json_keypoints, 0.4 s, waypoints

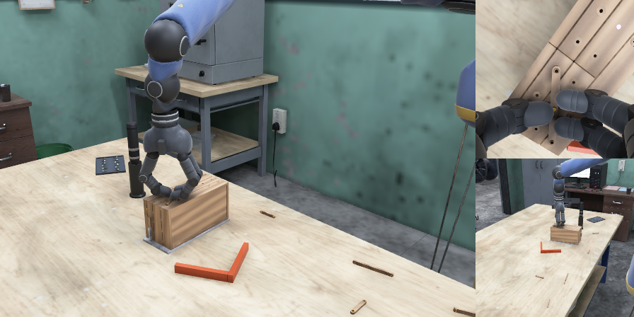R 822 -457 115, -3 2 -100, -75 66 3, 1, tips 0 -13 159, 15 11 160, -15 11 160. Base. Camera 1244 434 593, -53 -77 -37, -83 56 0
{"arm": {"points": [825.1, -459.4, 235.4, 829.7, -463.9, 115.1, 814.1, -450.0, 115.8], "thumb": [0.0, -12.8, 158.6], "index": [15.2, 10.5, 160.1], "middle": [-15.2, 10.6, 160.2]}, "base": [0.0, 0.0, 0.000]}

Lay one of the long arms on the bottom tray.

{"arm": {"points": [825.0, -459.1, 235.5, 830.3, -464.2, 115.2, 813.3, -449.1, 116.0], "thumb": [0.0, -14.4, 158.6], "index": [15.2, 12.0, 160.1], "middle": [-15.2, 12.1, 160.2]}}
